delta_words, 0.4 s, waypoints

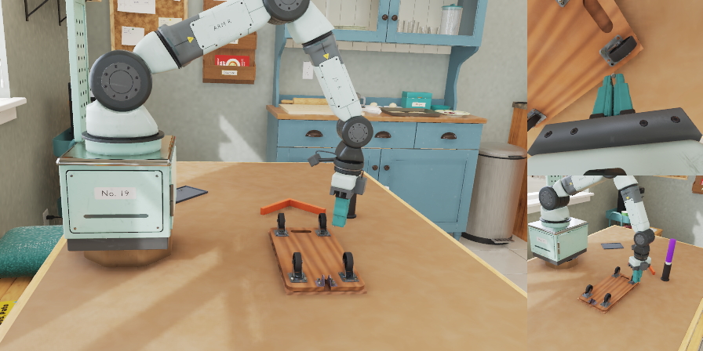R 199 394 1078, -7 100 3, 37 0 93, 6. Camera 453, 1 26 97, 100 -4 0

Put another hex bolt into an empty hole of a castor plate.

R left 3 down 6 away 2 tipaway 0 close 6
